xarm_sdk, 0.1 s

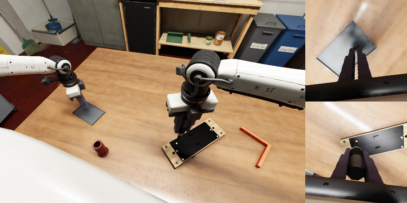R 400 24 167, 0 0 -100, 51 -86 0, 30. L 414 534 30, 0 0 -100, 67 74 0, 7. Base. Head 23 50. Camera 141 30 599, 59 25 -77, 39 -92 0
right.set_servo_cartesian([400.2, 24.1, 166.6, -179.8, 0.2, 30.7])
right.set_gripper_position(200)
left.set_servo_cartesian([413.7, 534.4, 30.2, 179.8, 0.2, 137.6])
left.set_gripper_position(48)
base.move(0.0, 0.0, 0.0)
head.move(22.7, 50.1)

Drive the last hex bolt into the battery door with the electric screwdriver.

right.set_servo_cartesian([400.1, 24.1, 167.6, -179.8, 0.1, 30.6])
right.set_gripper_position(133)
left.set_servo_cartesian([413.8, 534.4, 29.1, 179.8, 0.2, 137.6])
left.set_gripper_position(114)
